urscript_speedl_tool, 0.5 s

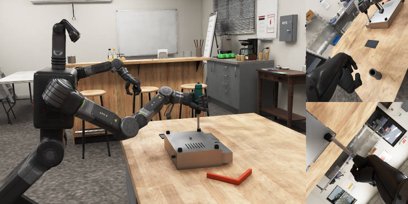R 261 332 1587, 76 12 -64, 62 16 77, 0, tips 37 64 103, 19 34 73, 5 33 73, -9 28 68, -21 28 68. L -131 338 2015, 0 100 -1, -95 0 32, 4, tips 17 -33 107, 18 -61 108, 6 -43 74, -10 -40 66, -21 -39 59. Base. Camera 1303, -1 19 98, 100 4 0

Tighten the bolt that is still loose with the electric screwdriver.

speedl(in_tool([0.000, 0.000, 0.000, 0.00, 0.00, 0.00]), a=5) # right
rq_move(255) # right
set_thumb([0.000, 0.000, 0.000]) # right
set_index([0.000, 0.000, 0.000]) # right
set_middle([0.003, 0.000, 0.000]) # right
set_ring([-0.001, 0.000, 0.002]) # right
set_little([0.000, 0.000, 0.000]) # right
speedl(in_tool([0.000, 0.000, 0.000, 0.00, 0.00, 0.00]), a=5) # left
rq_move(245) # left
set_thumb([0.000, 0.000, 0.000]) # left
set_index([0.000, 0.000, 0.000]) # left
set_middle([0.000, 0.000, 0.000]) # left
set_ring([0.000, 0.000, 0.000]) # left
set_little([0.000, 0.000, 0.000]) # left
set_base([0.000, 0.000, 0.000])
